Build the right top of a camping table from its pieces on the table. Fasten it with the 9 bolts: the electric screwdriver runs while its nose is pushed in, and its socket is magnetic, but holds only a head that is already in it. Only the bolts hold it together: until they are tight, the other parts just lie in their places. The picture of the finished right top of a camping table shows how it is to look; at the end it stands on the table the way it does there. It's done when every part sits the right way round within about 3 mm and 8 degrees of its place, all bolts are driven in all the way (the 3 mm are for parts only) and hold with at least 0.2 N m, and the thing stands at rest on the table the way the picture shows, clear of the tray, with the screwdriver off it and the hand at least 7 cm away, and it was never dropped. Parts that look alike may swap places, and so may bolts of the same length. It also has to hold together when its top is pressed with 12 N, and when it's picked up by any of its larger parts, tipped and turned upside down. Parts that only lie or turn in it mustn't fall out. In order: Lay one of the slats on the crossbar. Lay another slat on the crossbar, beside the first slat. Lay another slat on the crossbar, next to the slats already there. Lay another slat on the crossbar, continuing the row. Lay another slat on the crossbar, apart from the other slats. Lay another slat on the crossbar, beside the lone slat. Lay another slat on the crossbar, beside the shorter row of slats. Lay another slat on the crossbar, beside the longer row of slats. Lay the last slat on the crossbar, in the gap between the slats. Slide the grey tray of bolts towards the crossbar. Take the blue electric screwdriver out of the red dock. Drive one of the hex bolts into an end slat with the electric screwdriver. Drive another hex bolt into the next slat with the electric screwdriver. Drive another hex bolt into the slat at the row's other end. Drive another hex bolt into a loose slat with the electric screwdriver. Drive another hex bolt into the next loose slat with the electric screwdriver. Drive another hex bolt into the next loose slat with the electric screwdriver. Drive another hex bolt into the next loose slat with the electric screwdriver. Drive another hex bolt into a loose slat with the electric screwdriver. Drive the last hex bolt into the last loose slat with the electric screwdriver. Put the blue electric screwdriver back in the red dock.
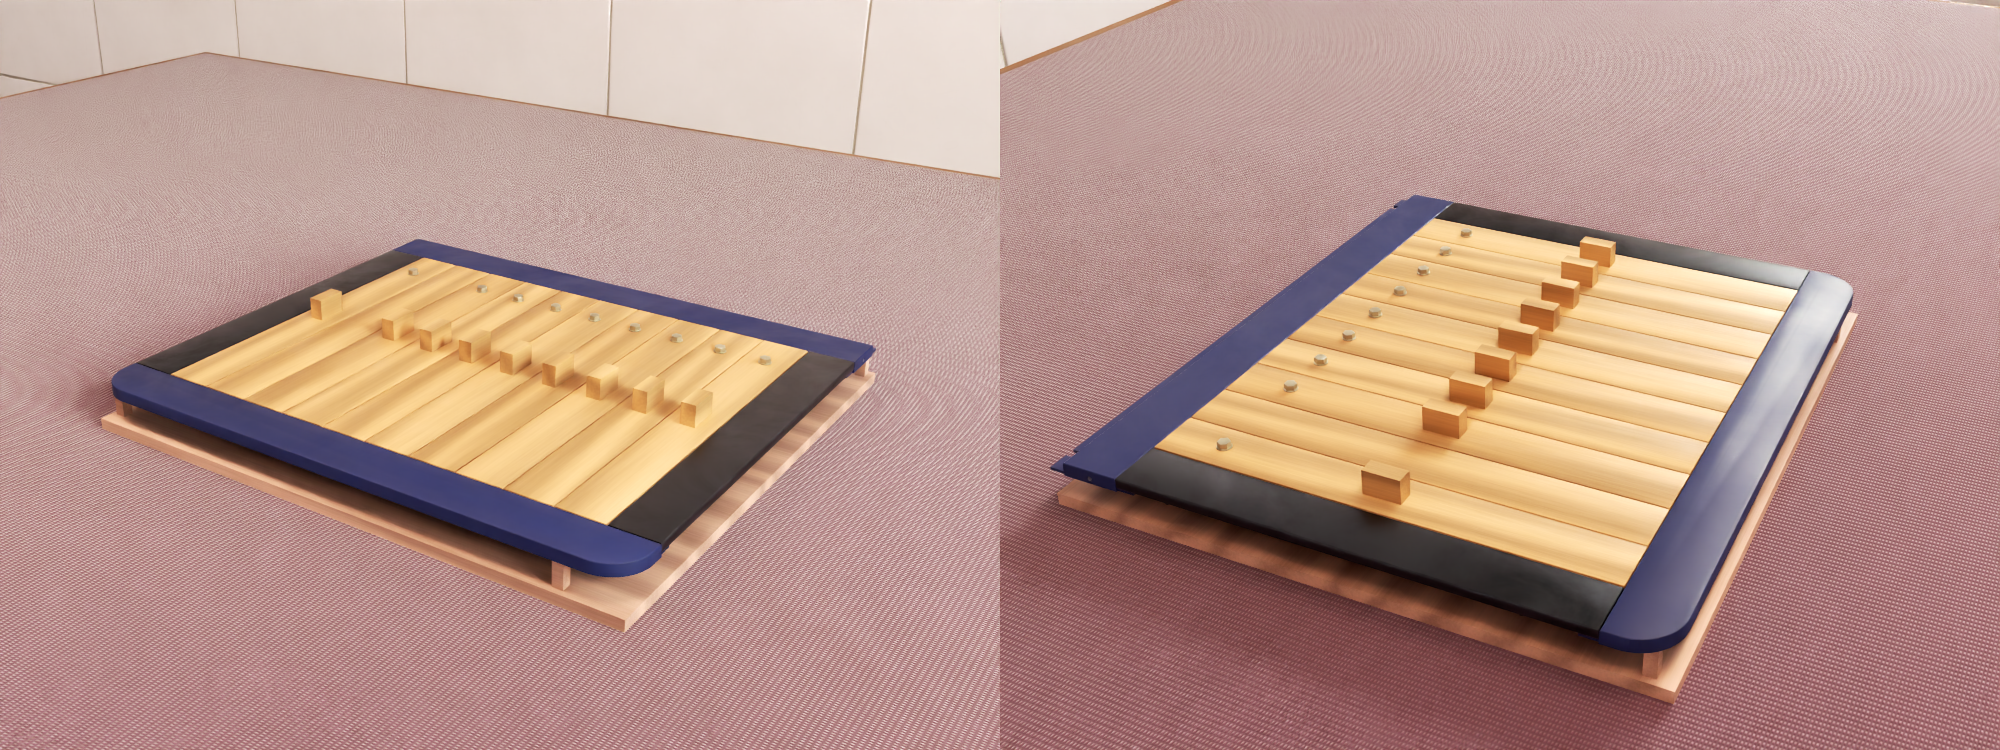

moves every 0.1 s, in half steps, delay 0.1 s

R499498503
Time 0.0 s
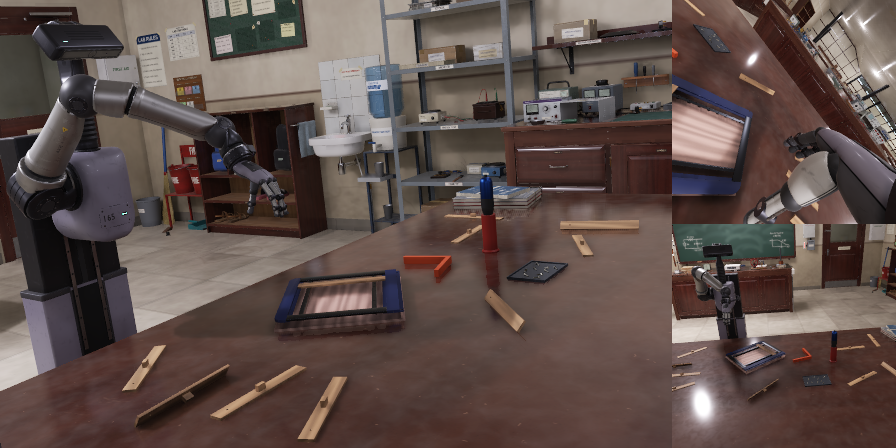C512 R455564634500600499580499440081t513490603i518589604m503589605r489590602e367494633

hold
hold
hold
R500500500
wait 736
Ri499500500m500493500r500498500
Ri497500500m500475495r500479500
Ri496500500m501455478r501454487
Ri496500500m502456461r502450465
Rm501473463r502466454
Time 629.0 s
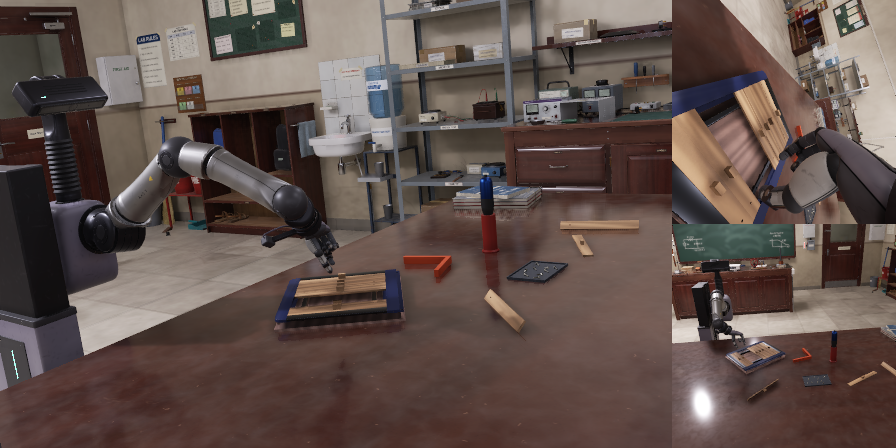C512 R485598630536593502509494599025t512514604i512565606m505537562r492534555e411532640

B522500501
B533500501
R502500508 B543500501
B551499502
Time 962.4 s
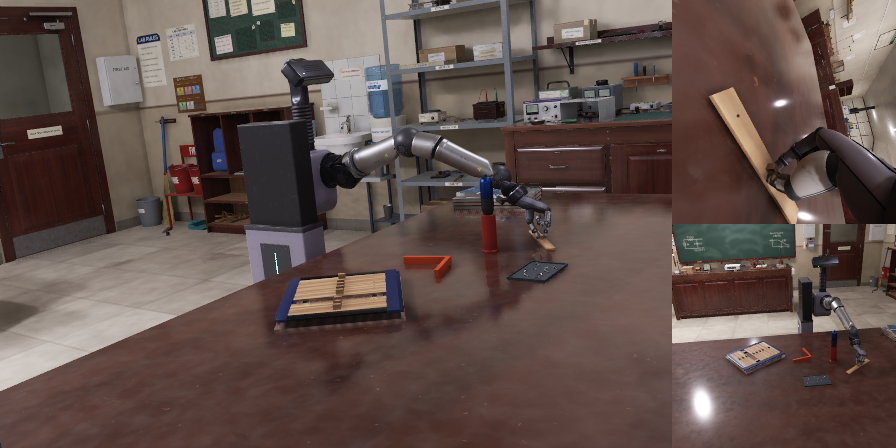C512 R634622744499593464600497491000t513531604i514546605m505538553r491536547e551554792

R491406508
R481384516
R471372522
R467366526t502510497
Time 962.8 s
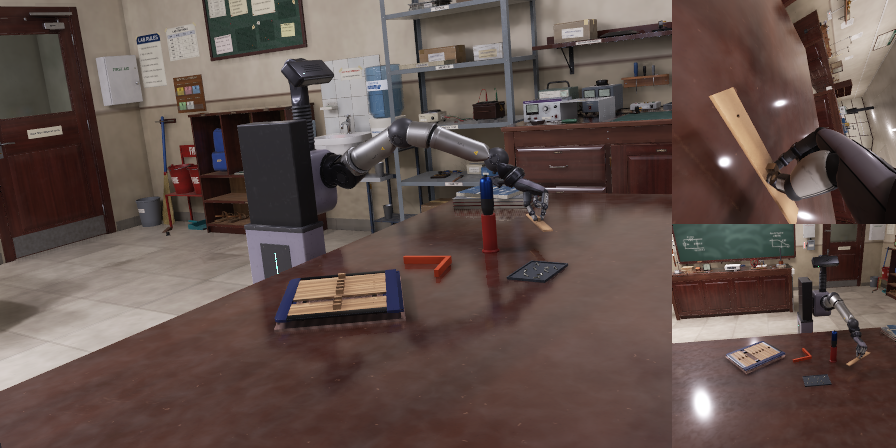C512 R633608745499593464600497491000t513531604i514546605m505538553r491536547e548546792

R464368530
R464368533
R461368532
R459366533
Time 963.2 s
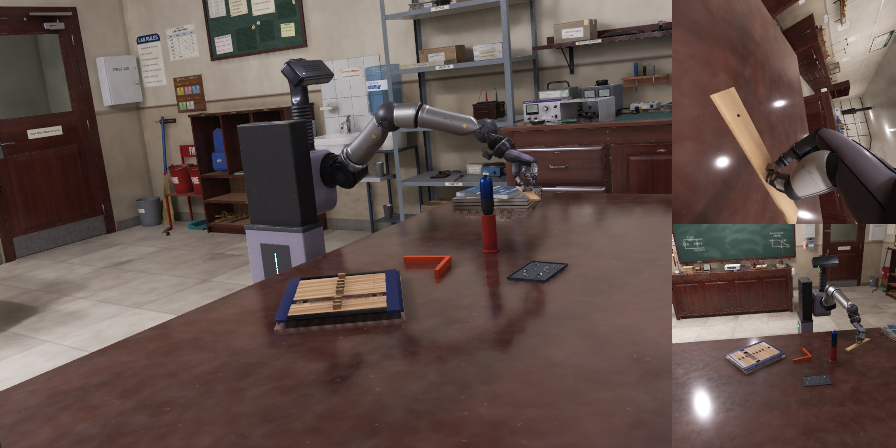C512 R627587749499593464600497491000t513530604i514546605m505538553r491536547e540533796

R458368532
R461370532e446472499
R466386529e448496475
R473410521e458510464
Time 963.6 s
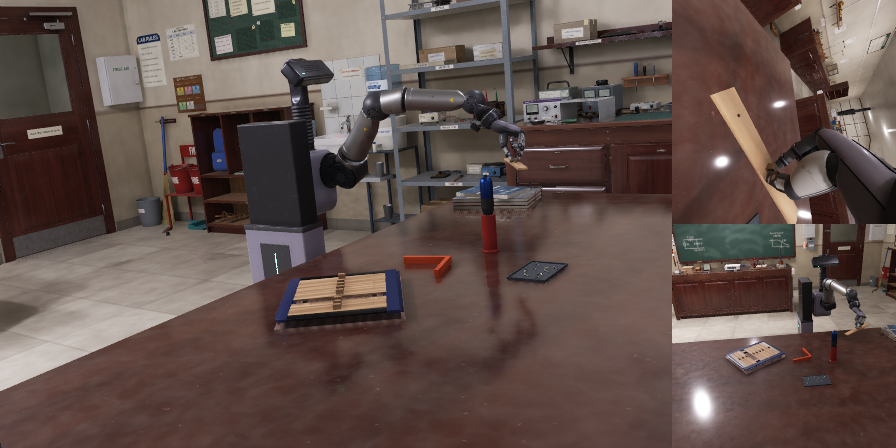C512 R620564755499593464600497491000t513530604i514546605m505538553r491536547e529524798

R480440509500502500500
hold
hold
Rt502511496
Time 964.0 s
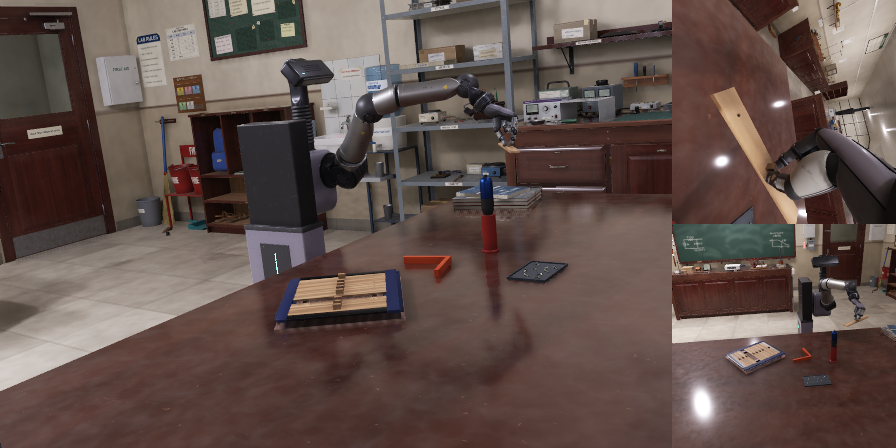C512 R618556756499593464599497490000t513530604i514546605m505538553r491536547e526525795

hold
R499498503
hold
hold
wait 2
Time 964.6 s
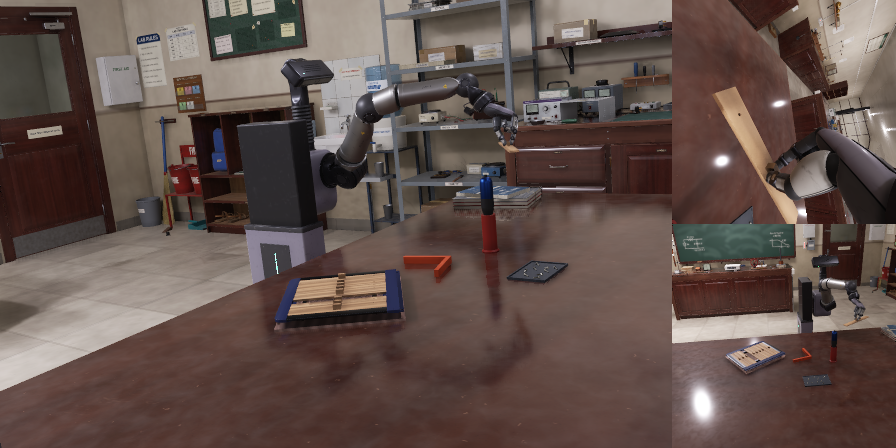C512 R618556756499593464599497490000t513531604i514546605m505538553r491536547e526525795

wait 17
Rt501510497
hold
B496501500
B485502500
B471503500
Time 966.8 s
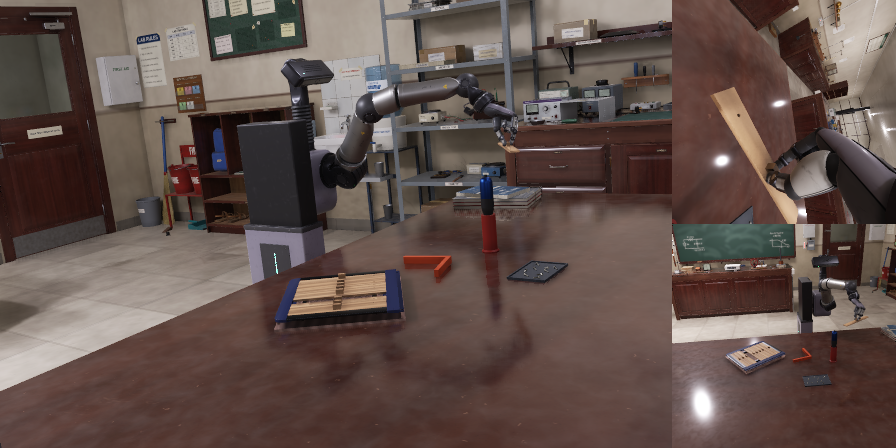C512 R618556756499593464599498490000t513530604i514546605m505538553r491536547e525525795

B457505500
B448507500
B442508500
B441507500
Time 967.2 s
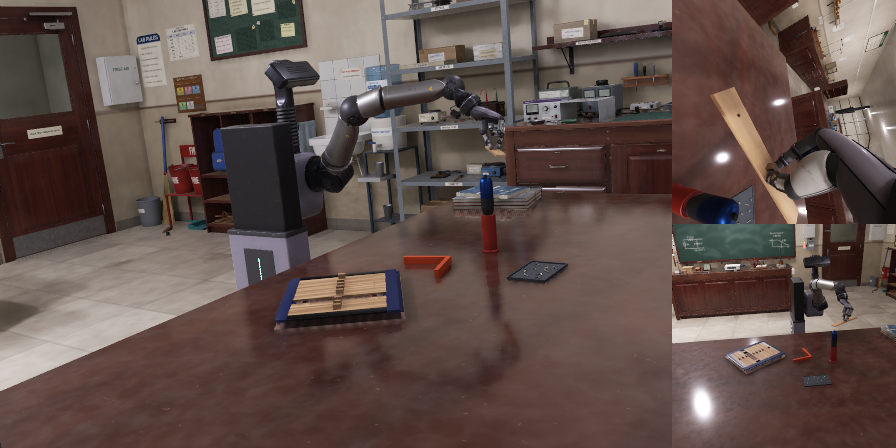C512 R603556742499593464599497490000t513530604i514546605m505538553r491536547e513525783

B444507500
B452506500
B462505500
B476503500
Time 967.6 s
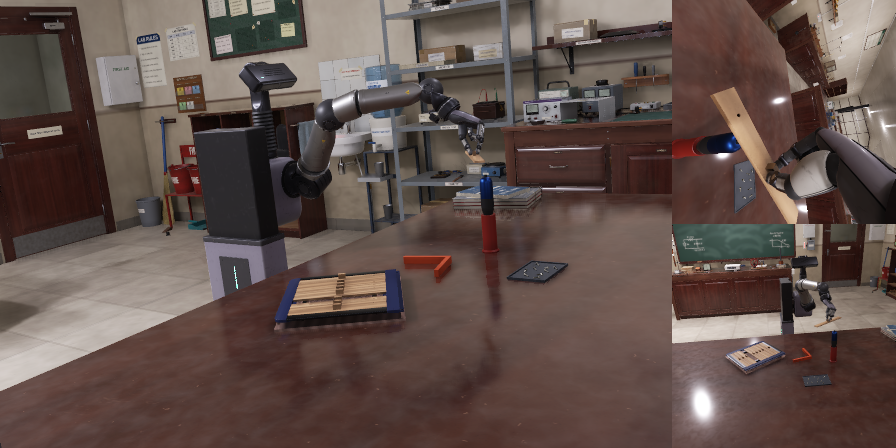C512 R586556725499593464599497490000t513530604i514546605m505538553r491536547e496525766

B490501500
hold
hold
Rt501511496
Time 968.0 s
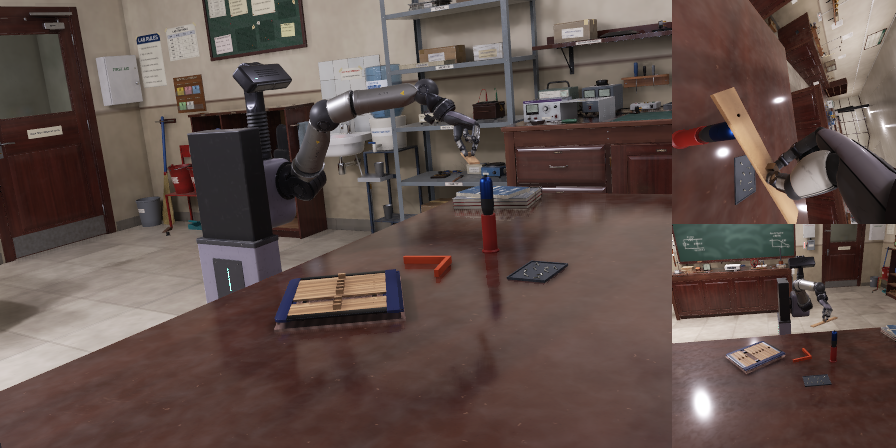C512 R584556723499593464599498490000t513530604i514546605m505538553r491536547e492525762

hold
hold
hold
hold
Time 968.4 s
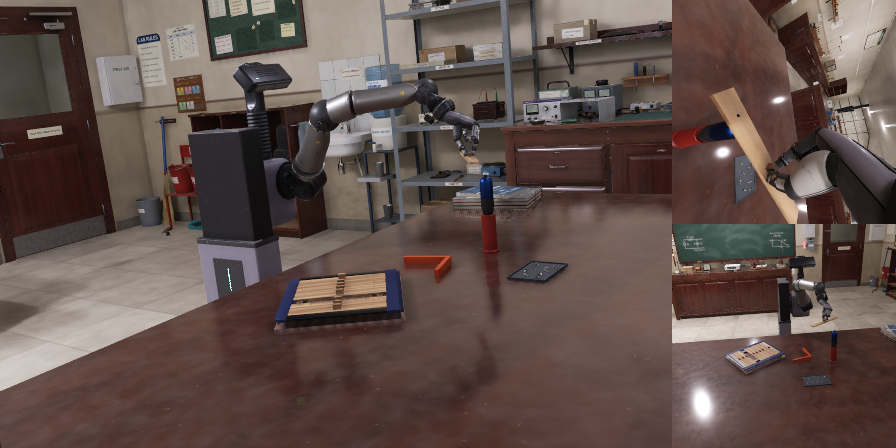C512 R584556723499593464599497490000t513531604i514546605m505538553r491536547e492525762

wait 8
Rt502510496
hold
hold
hold
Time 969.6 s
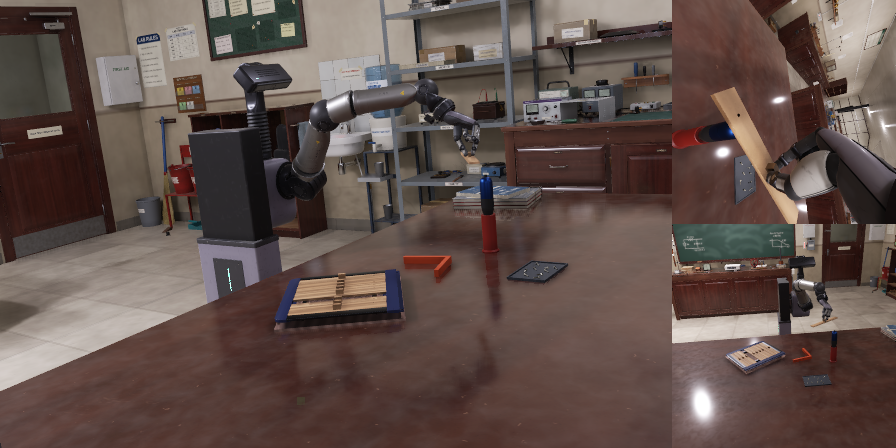C512 R584556723499593464599497490000t513531604i514546605m505538553r491536547e492525762

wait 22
Rt501510497
hold
hold
hold
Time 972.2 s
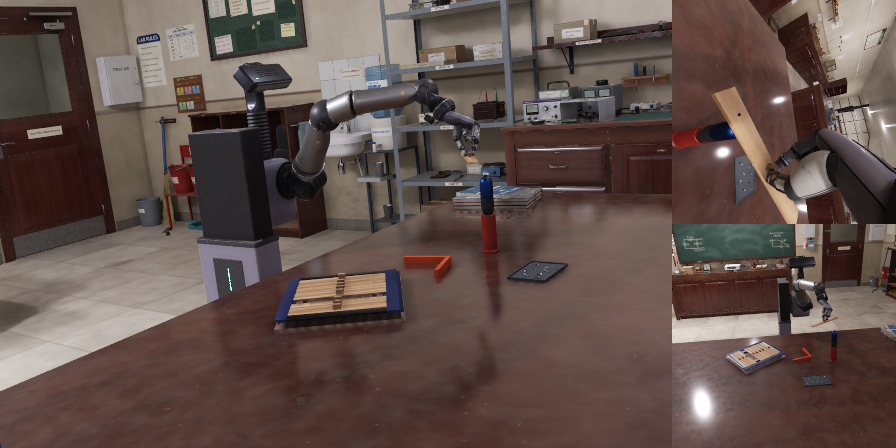C512 R584556723499593464599497490000t513530604i514546605m505538553r491536547e492525762

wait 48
R500498500t501511496
R501492486499506498500
R502486468499516494500
R503478442497528490500
R503472422496538486500
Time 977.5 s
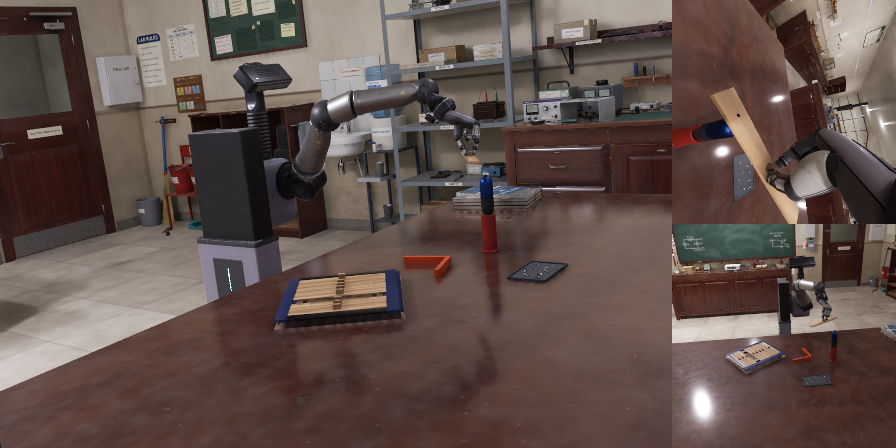C512 R584555720499593464599496487000t513531604i514546605m505538553r491536547e493526762

R502474408495544484500
R501480402495546484500
R501492402494548485500
R499504403494548485500
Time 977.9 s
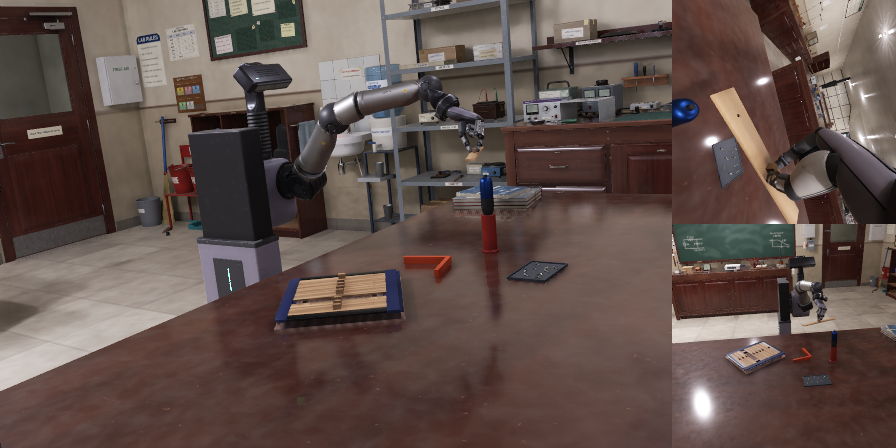C512 R585552707498593463593489466000t513531604i514546605m505538553r491536547e499529762

R493522409492548486500
R486540413493548488500
R478562420493550488500
R472580424494550490500
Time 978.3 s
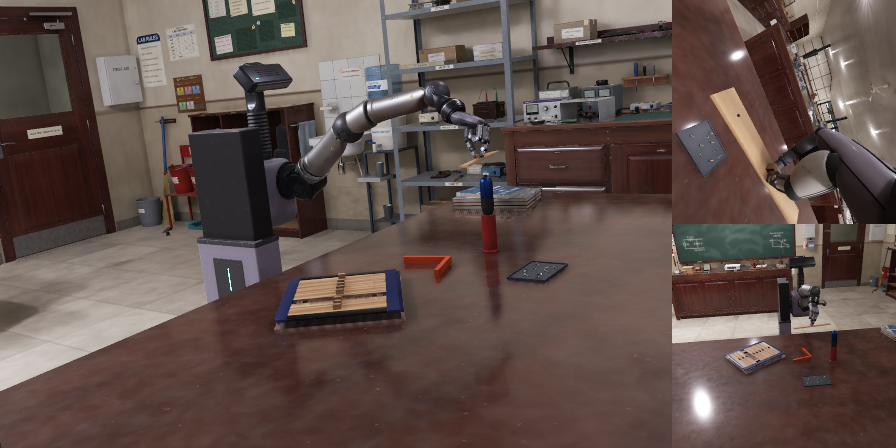C512 R584555691495592462580481443000t513531604i514546605m505538553r491536547e508536761

R464594431495548491500
R454604437493544492500
R444610445494542494500
R435610452495540496500e499514491
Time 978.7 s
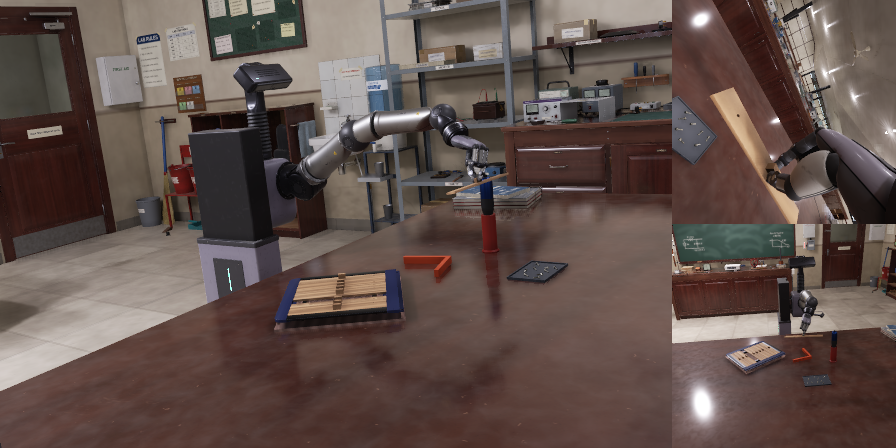C512 R579569679489592462561475424000t513531604i514546605m505538553r491536547e511542759

R426610457496538498500t502510497
R420608459497534499500
R411602459496532500500
R403594462496532500500
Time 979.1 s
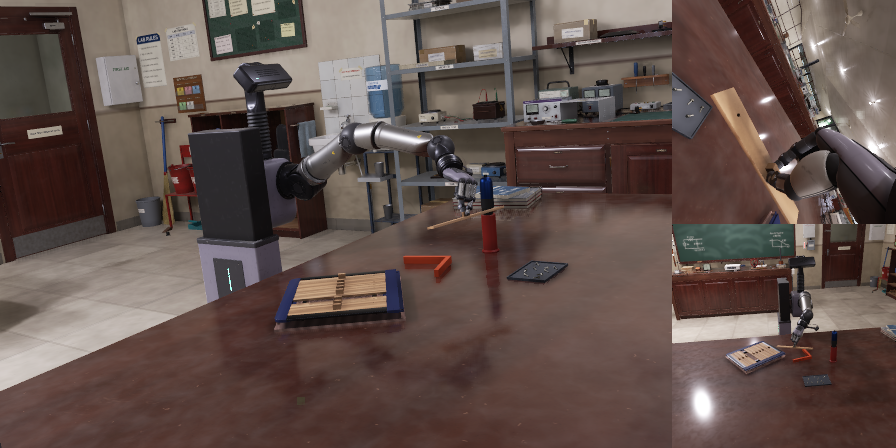C512 R569587671483591463543473414000t513531604i514546605m505538553r491536547e511544758

R393582463497530502500
R385574463498530504500
R378560463498528504500
R374548463498528504500
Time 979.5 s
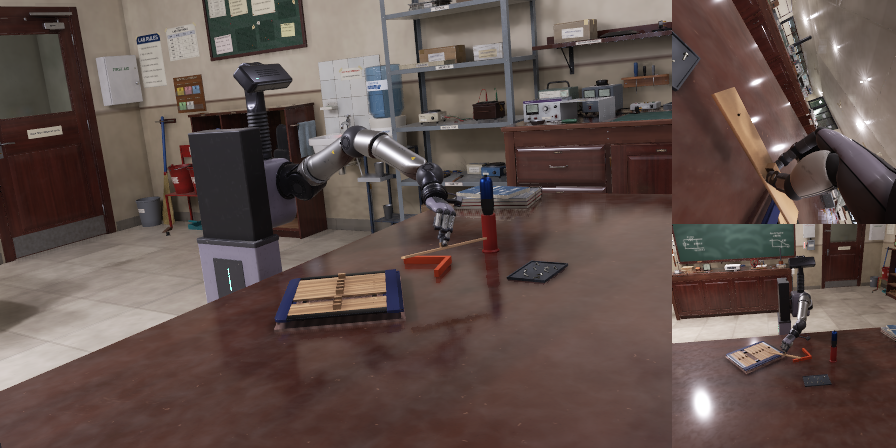C512 R552602664476591465528472408000t513531604i514546605m505538553r491536547e512546757

R370532465498526504500
R369520466496524505500
R367510467497524506500e473502478
R368504464497522506500
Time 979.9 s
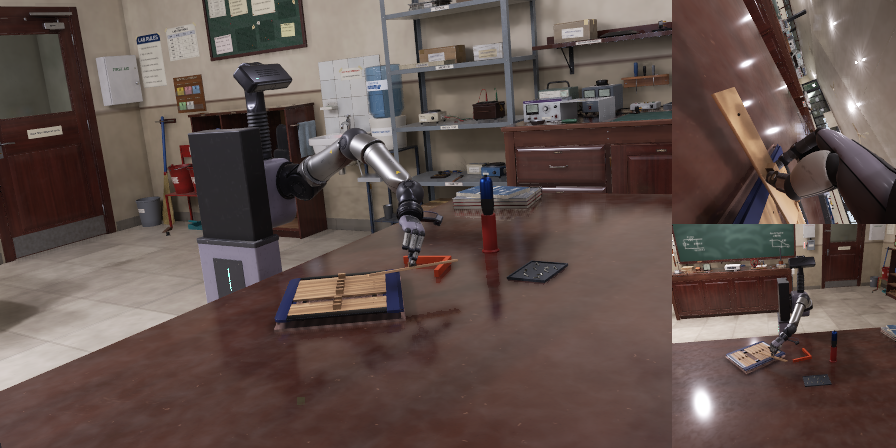C512 R532609657470590468515471405000t513531604i514546605m505538553r491536547e510547755

R367500462499522505500
R366496458499520505500
R368496457497520506500
R374498460497518506500
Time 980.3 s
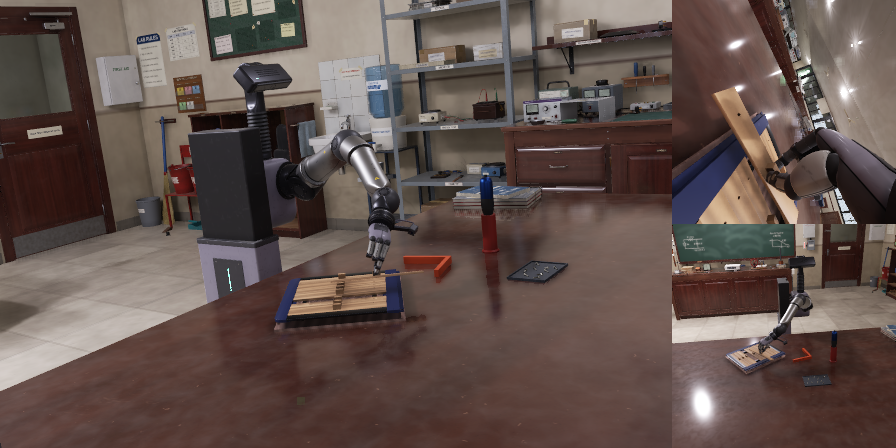C512 R510610651464588471504470405000t513531604i514546605m505538553r491536547e504547751

R399504471499514505500
R432508482498510504500
R463508492499506503500
hold
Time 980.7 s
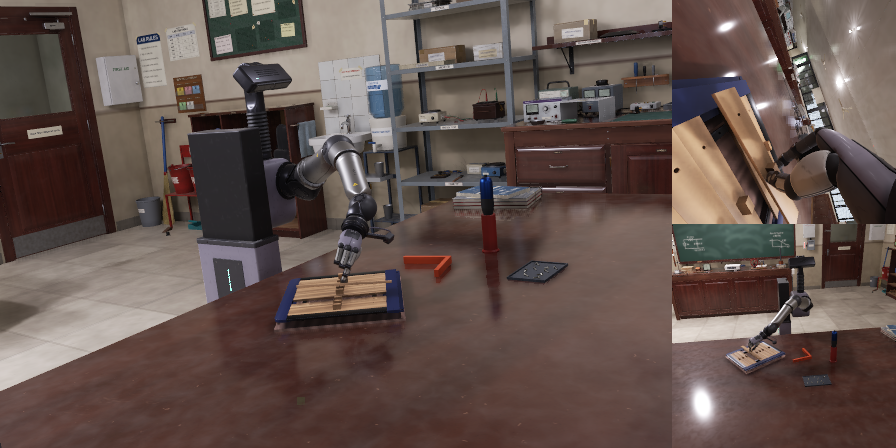C512 R493611645459587473497469405000t513531604i514546605m505538553r491536547e498550746

hold
hold
hold
hold
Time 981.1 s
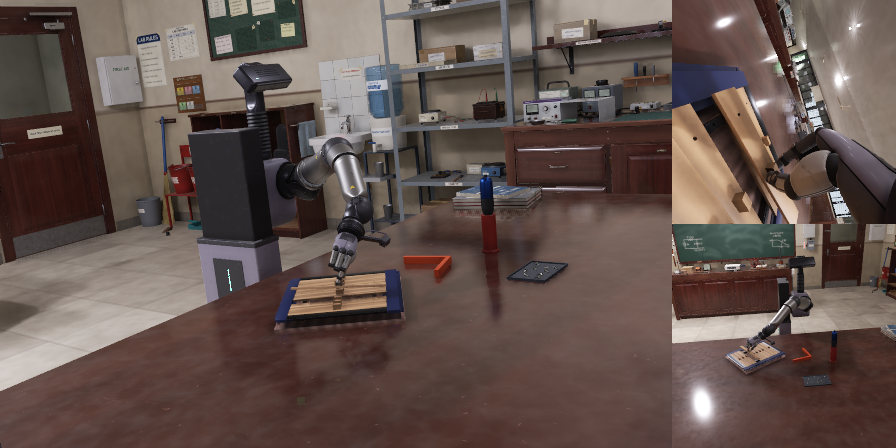C512 R491611644458587474496469405000t513531604i514546605m505538553r491536547e497551746

hold
hold
hold
hold
hold
hold
hold
hold
Rt501511496
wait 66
R496504505497500499500
R491514505496500498500
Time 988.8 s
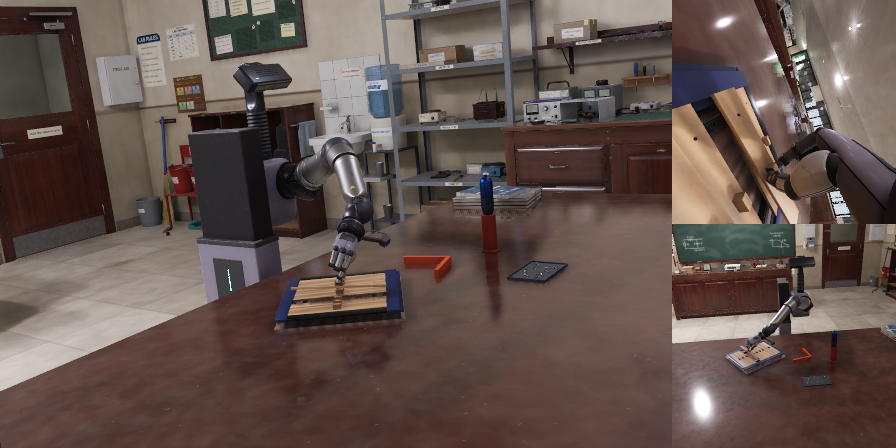C512 R491611644458587474496469405000t513531604i514546605m505538553r491536547e497551746

R489522504
R490526503496502498500e502514496
R495522503498502497500
R504514502498500497500
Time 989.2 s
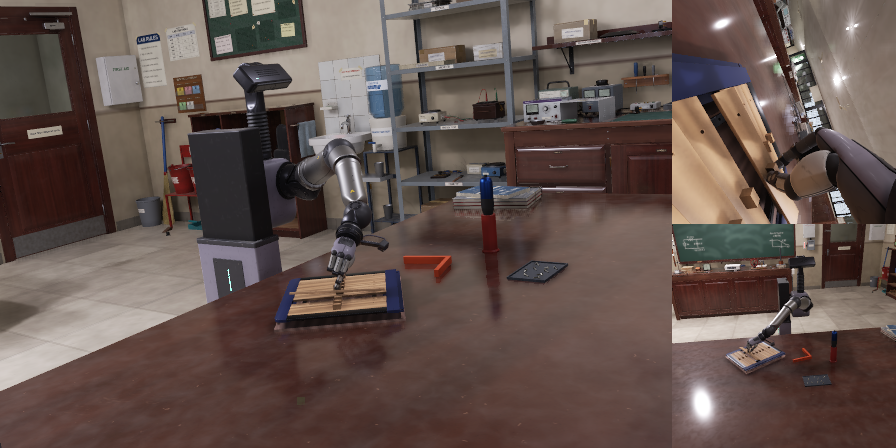C512 R490614644459587472495468405000t513531604i514546605m505538553r491536547e498552746

R508508505500500496500
R506504506499498494500
R502504508502498492500
R499502510506498494500
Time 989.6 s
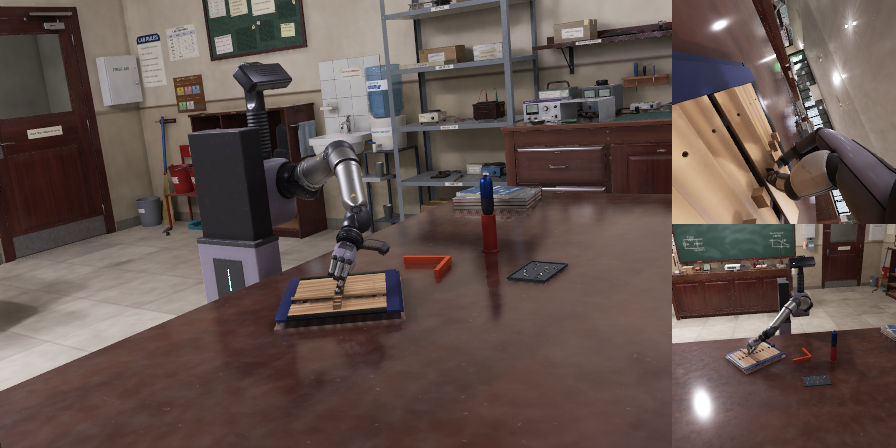C512 R490617644461588472494467406000t513531604i514546605m505538553r491536547e498553745

R499500510511500496500
R499500505520500498500
R498498501527500498500
R499500498530500499500
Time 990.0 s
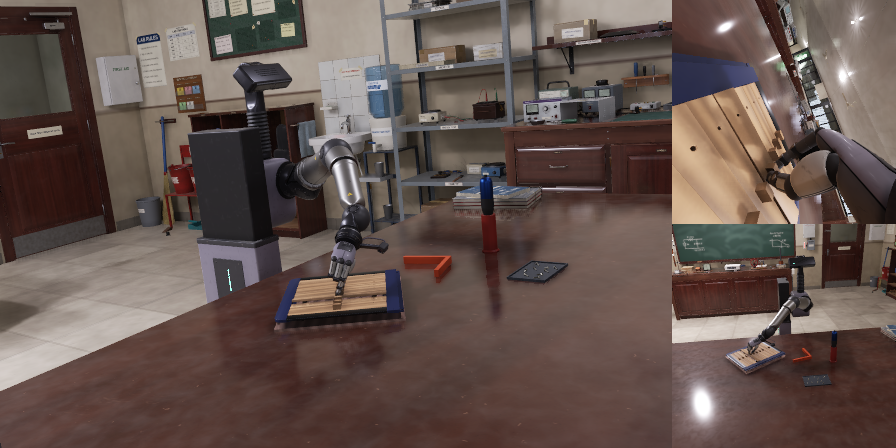C512 R490617645463590477494473404000t513531604i514546605m505538553r491536547e495552744

R500500496528500497500
R500502496527500498500
R496502498521500497500
Rt502510497
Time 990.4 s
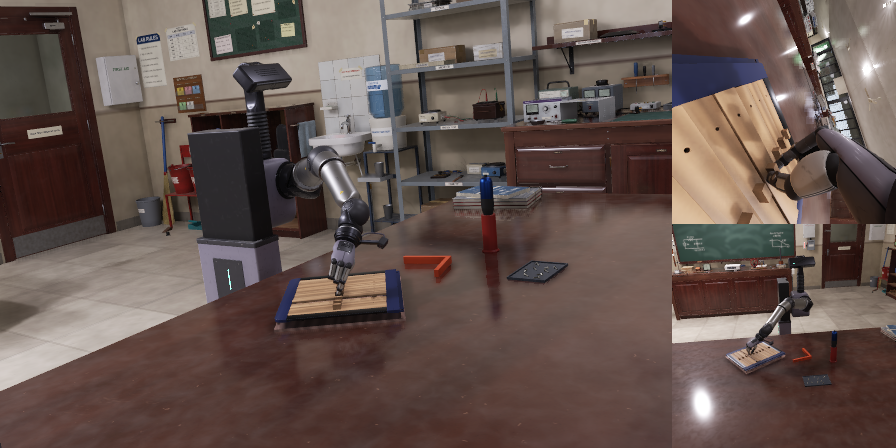C512 R490618644464593491494488401000t513531604i514546605m505538553r491536547e486556740

R497500502506500499500
R499498503
hold
hold
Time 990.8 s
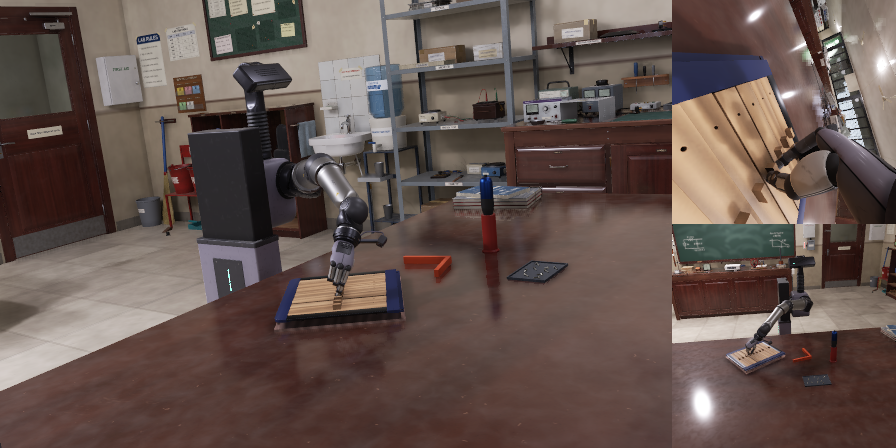C512 R490618644465594497494494400000t513531604i514546605m505538553r491536547e484560739

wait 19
Rt501510496
hold
hold
hold
hold
hold
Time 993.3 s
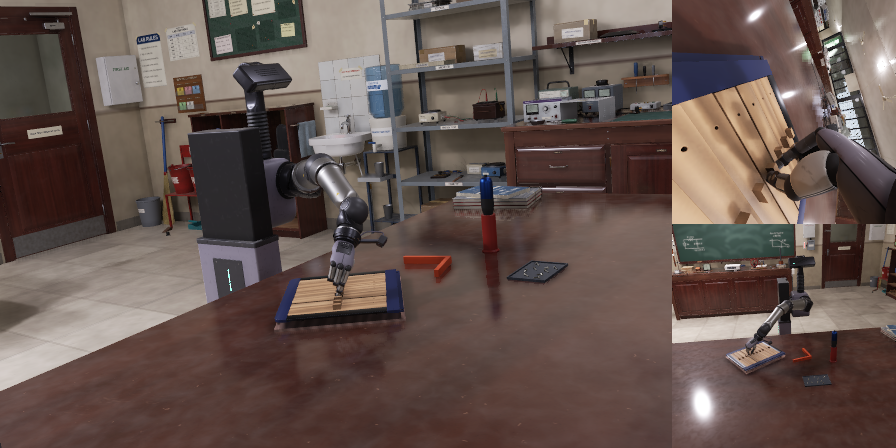C512 R490618644465594497494494400000t513531604i514546605m505538553r491536547e484560739

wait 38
Rt501510497
hold
hold
hold
hold
hold
hold
hold
hold
hold
hold
hold
hold
hold
hold
hold
hold
hold
hold
hold
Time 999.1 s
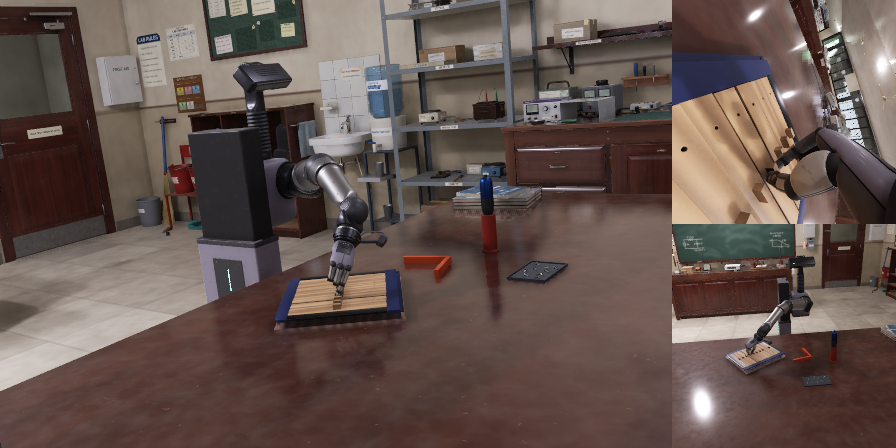C512 R490618644465594497494494400000t513531604i514546605m505538553r491536547e484560739

hold
Rt501509497
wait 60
Rt502510497
hold
hold
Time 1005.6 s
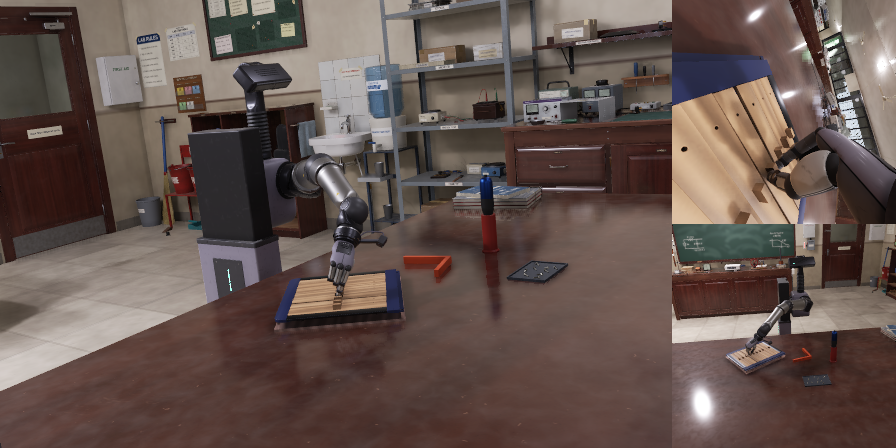C512 R490618644465594497494494400000t513532604i514545605m505538553r491536547e484560739

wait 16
Rt501509497
Rt501509496
hold
hold
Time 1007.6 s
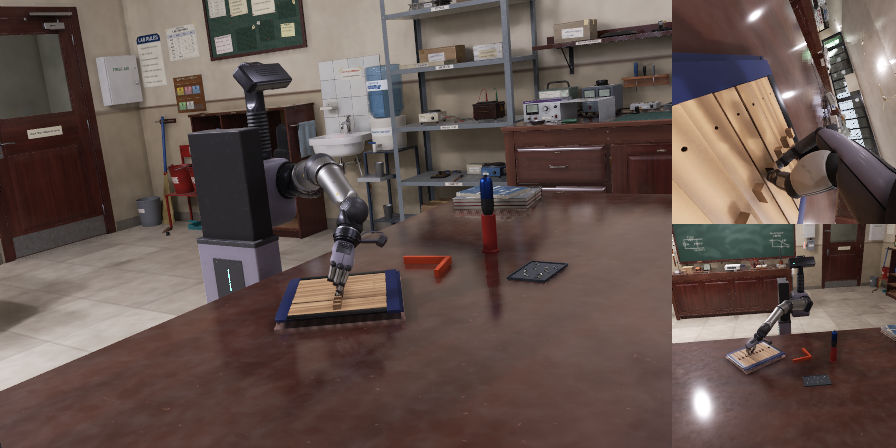C512 R490618644465594497494494400000t514533604i514545605m505538553r491536547e484560739

hold
hold
hold
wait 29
Rt500509497
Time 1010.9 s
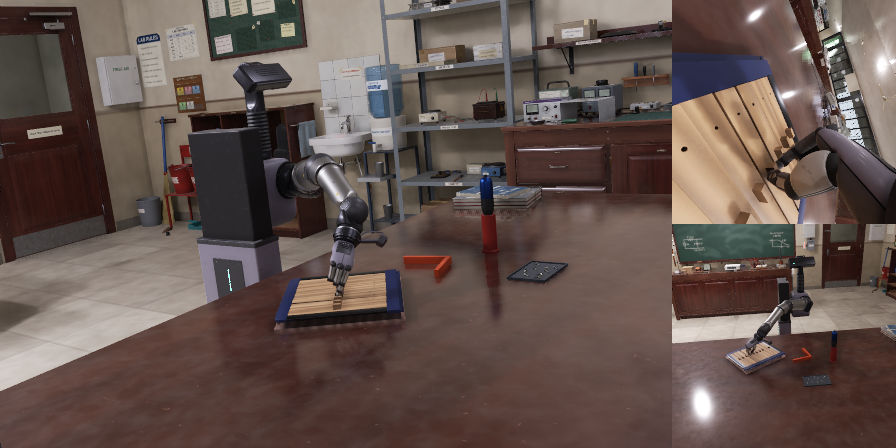C512 R490618644465594497494494400000t514533603i514545605m505538553r491536547e484560739

hold
hold
Rt501509497
Ri502490496
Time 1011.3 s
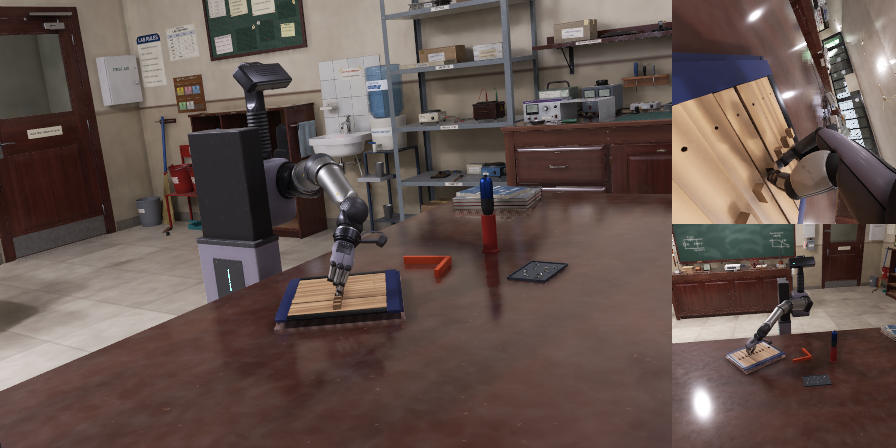C512 R490618644465594497494494400000t513534603i514543604m505538553r491536547e484560739

Ri501491497
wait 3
Ri502491496
Rt501508497
hold
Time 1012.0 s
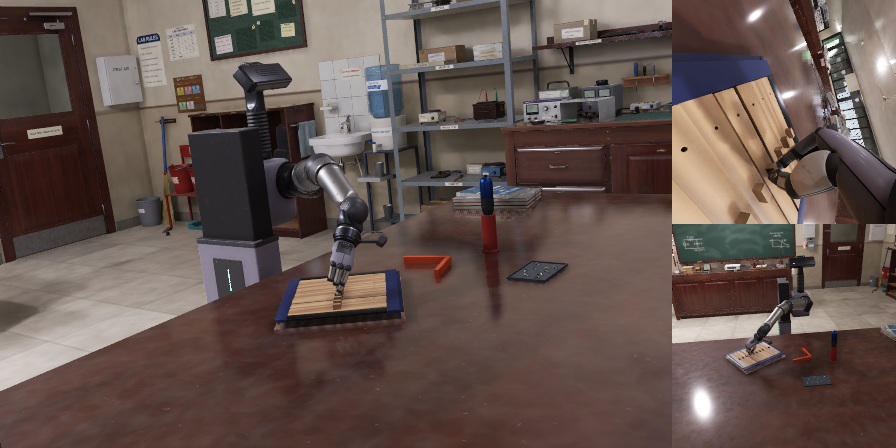C512 R490618644465594497494494400000t513534603i515543605m505538553r491536547e484560739

hold
Rt500504499i500496499
R498498504t500499500i499500500
Rt500498500i500501500
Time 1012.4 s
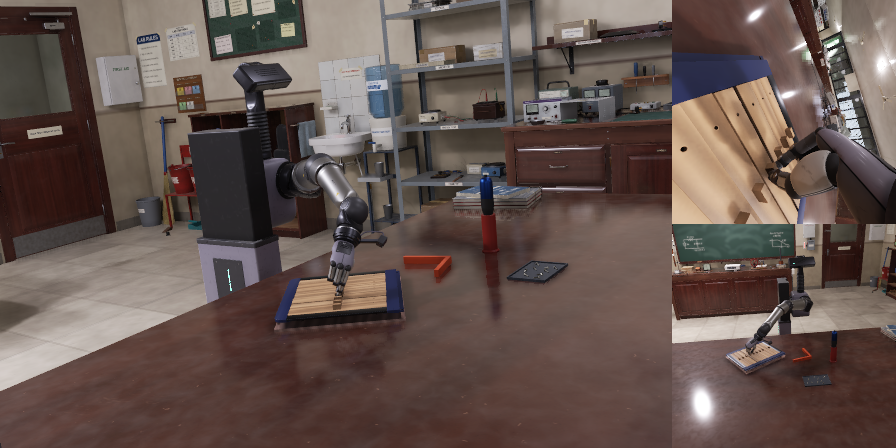C512 R490618644465594497494494400000t513534603i515543605m505538553r491536547e484560739

Rt500497500i500503500
hold
Ri500502500
Ri499503500m500500502r500499502
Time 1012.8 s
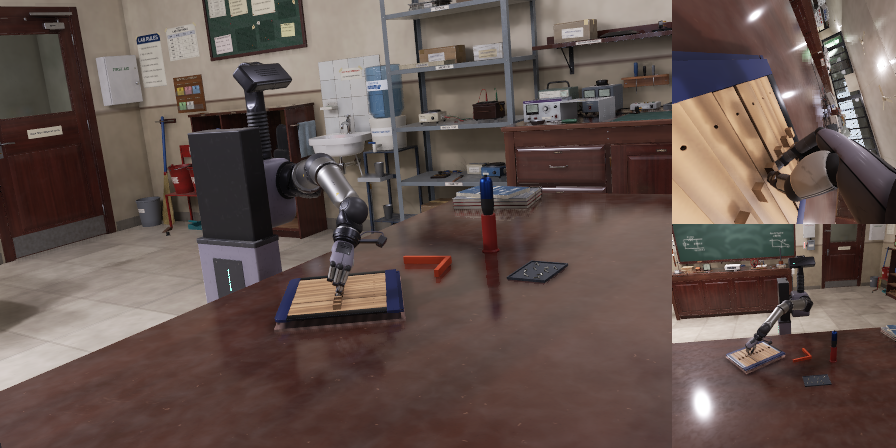C512 R490618644465594497494494400000t513531603i515546605m505538553r491536547e484560739

Rt500499501i499503500m500498503r500499504
R500496504t500495501i498507500m500499506r500498505
R500494504t500495501m500499503r500498505
R502488503m500500502r500499505
